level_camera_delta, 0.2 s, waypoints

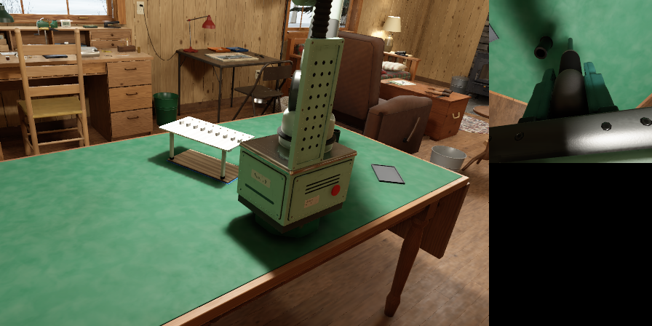R 321 286 1488, 0 100 0, -97 0 26, 34. Camera 1392, 3 42 90, 100 -8 0

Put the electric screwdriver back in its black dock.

R551510506500500500466
